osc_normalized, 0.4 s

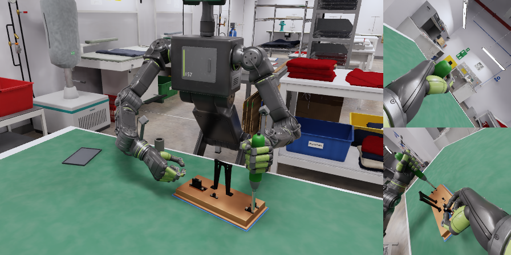R 503 158 86, -60 73 -34, 80 56 -20, 5, tips 18 33 106, 18 62 108, 6 43 74, -10 40 66, -21 39 59. L 601 361 227, 85 -52 7, -51 -85 -13, 0, tips 35 -63 103, 20 -36 70, 6 -35 69, -9 -31 65, -22 -30 63. Base. Camera 1270 567 562, -83 -42 -36, -46 89 1

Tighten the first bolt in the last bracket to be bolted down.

[0.000, 0.000, 0.000, 0.000, 0.000, 0.000, 0.92, 0.000, 0.000, 0.000, 0.000, 0.000, 0.000, 0.000, 0.000, 0.000, 0.000, 0.000, 0.000, 0.000, 0.000, 0.000, -0.020, -0.099, 0.030, 0.000, 0.000, 0.000, 1.00, 0.000, 0.000, 0.000, 0.000, 0.000, 0.000, 0.000, 0.000, 0.000, 0.000, 0.000, 0.000, 0.000, 0.000, 0.000, 0.000, 0.000, 0.000]
